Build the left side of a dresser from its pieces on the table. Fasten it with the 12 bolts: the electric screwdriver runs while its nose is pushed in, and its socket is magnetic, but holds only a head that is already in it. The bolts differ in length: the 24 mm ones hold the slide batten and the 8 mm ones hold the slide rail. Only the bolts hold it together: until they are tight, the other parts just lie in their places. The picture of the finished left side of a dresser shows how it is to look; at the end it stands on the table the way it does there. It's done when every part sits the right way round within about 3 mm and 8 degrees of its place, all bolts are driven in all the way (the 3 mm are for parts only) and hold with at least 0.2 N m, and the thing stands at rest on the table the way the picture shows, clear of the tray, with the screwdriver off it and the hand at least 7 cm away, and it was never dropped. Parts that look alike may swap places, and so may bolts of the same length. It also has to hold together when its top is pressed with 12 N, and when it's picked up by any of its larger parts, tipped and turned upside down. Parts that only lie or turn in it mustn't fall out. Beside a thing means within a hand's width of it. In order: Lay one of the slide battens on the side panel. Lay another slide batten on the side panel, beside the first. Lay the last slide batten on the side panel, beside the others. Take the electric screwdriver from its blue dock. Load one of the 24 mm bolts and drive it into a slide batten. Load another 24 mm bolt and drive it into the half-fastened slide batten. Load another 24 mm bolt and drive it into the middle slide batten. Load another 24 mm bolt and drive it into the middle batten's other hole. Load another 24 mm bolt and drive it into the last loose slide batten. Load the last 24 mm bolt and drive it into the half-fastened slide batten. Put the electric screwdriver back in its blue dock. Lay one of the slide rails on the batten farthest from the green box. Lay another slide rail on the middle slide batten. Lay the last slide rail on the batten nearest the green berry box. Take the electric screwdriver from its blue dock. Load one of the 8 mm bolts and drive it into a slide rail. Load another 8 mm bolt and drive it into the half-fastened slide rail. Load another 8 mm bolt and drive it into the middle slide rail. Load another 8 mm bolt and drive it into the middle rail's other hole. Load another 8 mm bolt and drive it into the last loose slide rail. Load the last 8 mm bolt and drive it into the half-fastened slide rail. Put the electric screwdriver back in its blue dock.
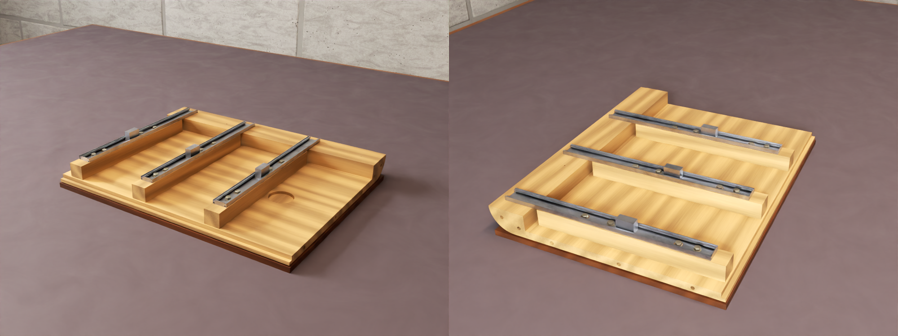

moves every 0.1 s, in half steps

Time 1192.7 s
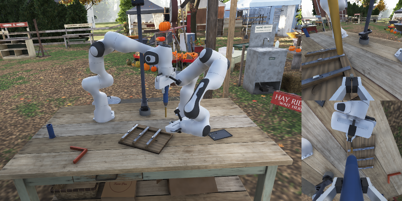C523 R520613558499600500443500418032e417546616 L526670557436519574576500565002e603573588

R539522490
R519526496
R506518501500500498500
R500510500
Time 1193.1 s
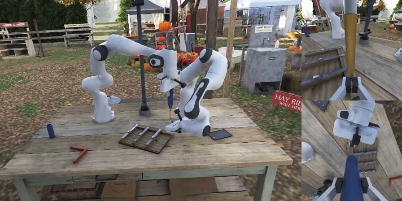C523 R526618557500600501443500418032e421550612 L526670557436519574576500565002e603573588

R498504500
R498502500
R500502500
R500502500
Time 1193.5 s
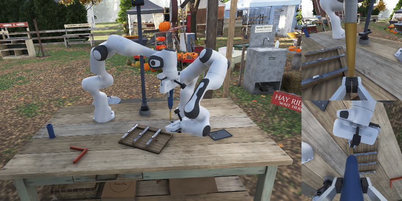C523 R526619557500600501443501418032e420550612 L526670557436519574576500565002e603573588

hold
hold
R500498500
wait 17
R500500500
R502502500
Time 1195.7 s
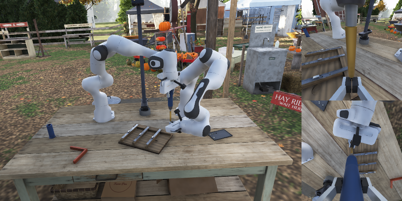C523 R526620557500600501443501418032e420550612 L526670557436519574576500565002e603573588

R502502500
R502500500
hold
R500498502
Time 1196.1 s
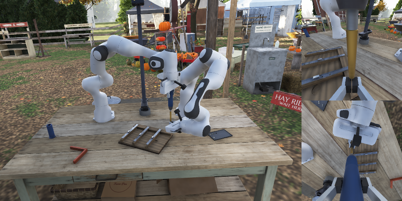C523 R526621557500600501443500418032e421550611 L526670557436519574576500565002e603573588

R498498502
R498498502
hold
hold
R500500498
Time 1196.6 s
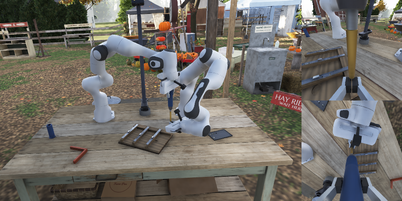C523 R526621557500600500443500418032e420549612 L526670557436519574576500565002e603573588

hold
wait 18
R500502500
R500506500
R500508500
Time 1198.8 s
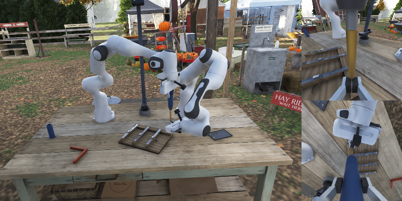C523 R526621557500600501443501418032e421550611 L526670557436519574576500566002e603573588

R500510500
hold
R500508500
hold
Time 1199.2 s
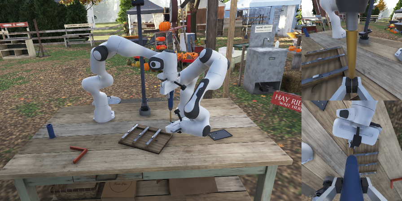C523 R526622557500600501443501418032e421550611 L526670557436519574576500565002e603573588

R500508500
hold
hold
R498502500
